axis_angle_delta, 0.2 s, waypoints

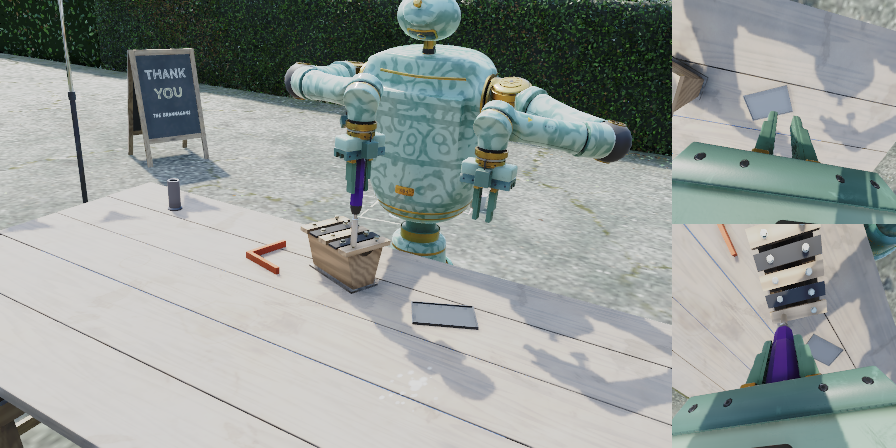R 516 42 275, 0 -1 -100, -93 37 0, 28. L 418 311 239, 0 0 -100, 1 100 0, 20. Base. Camera 1628 649 692, -80 -47 -38, -52 85 4

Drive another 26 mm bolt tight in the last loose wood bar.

right position: 0.1 0.0 0.3; rotation: 0.85 -0.49 0.21 0.3; gripper: 0.0
left position: 0.0 0.0 0.0; gripper: 2.0
